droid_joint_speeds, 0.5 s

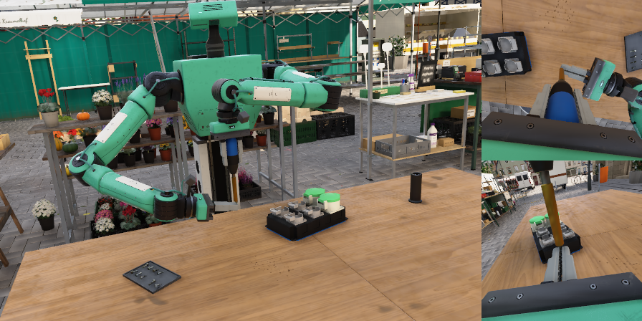R joints 32 49 -57 96 -40 45 -95, 537 -120 128, 9 98 -17, 100 -9 0, 3. L joints 83 3 -80 86 83 -99 83, 539 -112 277, -1 0 -100, 0 -100 0, 36. Torso joints 675. Base. Camera 1671 -445 600, -92 29 -27, 32 94 -7

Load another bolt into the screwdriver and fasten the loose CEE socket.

[0.00, 0.00, 0.00, 0.00, 0.00, 0.00, 0.00, 1.00, 0.00, 0.00, 0.00, 0.00, 0.00, 0.00, 0.00, 1.00, 0.000, 0.000, 0.000, 0.000]
